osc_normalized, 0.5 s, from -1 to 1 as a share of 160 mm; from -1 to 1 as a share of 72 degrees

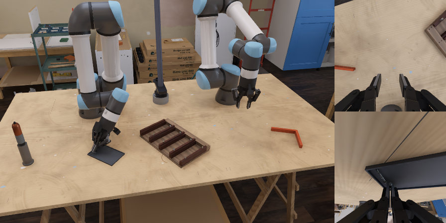R 427 -390 790, 32 -51 -80, 84 55 -1, 2. L 430 330 951, 0 0 -100, -26 -97 0, 40. Camera 1469 -268 1615, -83 18 -53, 20 98 1

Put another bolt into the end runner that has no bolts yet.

[-0.062, 0.166, 0.257, 0.113, 0.069, -0.025, 1.00, 0.000, 0.000, 0.000, 0.000, 0.000, 0.000, 0.06]
